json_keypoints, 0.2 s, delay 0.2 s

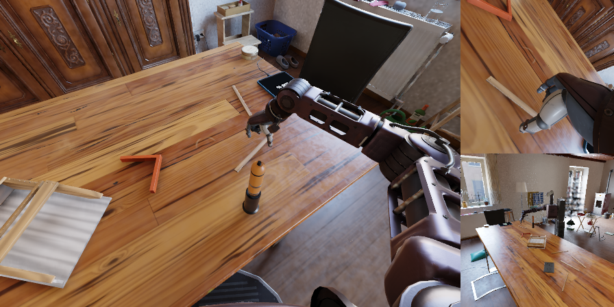R 539 -127 73, -12 -12 -99, 68 71 -17, 45, tips 13 -1 104, 13 77 106, 5 36 63, -9 33 56, -18 33 50. Base. Head -4 53. Camera 125 -7 558, 60 -4 -80, -7 -100 0
{"arm": {"points": [552.7, -112.1, 191.3, 516.5, -150.2, 78.6, 561.0, -103.5, 67.5], "thumb": [12.9, -1.3, 104.5], "index": [12.9, 77.2, 105.6], "middle": [5.0, 36.3, 62.7], "ring": [-8.6, 33.2, 56.0], "little": [-18.0, 33.1, 50.4]}, "base": [0.0, 0.0, 0.000], "head": [-0.070, 0.927]}

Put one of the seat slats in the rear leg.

{"arm": {"points": [552.7, -113.0, 162.0, 525.2, -142.0, 47.1, 552.2, -113.7, 40.4], "thumb": [12.8, 18.5, 104.6], "index": [12.8, 60.7, 105.7], "middle": [5.1, 36.1, 62.5], "ring": [-8.7, 33.4, 56.4], "little": [-17.8, 33.1, 50.2]}, "base": [0.0, 0.1, 0.000]}
